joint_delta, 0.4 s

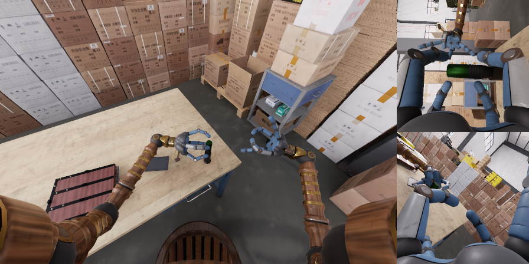R joints 106 25 -90 102 125 -79 9, 567 -272 259, 34 92 19, 94 -34 0, 29, tips 0 -24 163, 146 0 157, 0 24 163, -146 0 157. L joints 59 25 -81 92 112 -74 -37, 566 -47 167, -13 -99 -1, -72 10 -68, 90, tips 0 55 179, 55 0 179, 0 -55 179, -55 0 179. Torso joints 355. Base. Head 0 50. Camera 112 -2 835, 64 0 -77, 0 -100 0

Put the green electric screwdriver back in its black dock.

R500500500500500500500501t500500500i500500500m500500500r500500500 L541521501485527454488501t500500500i501500500m500499499r500500500 B500500500 E499501
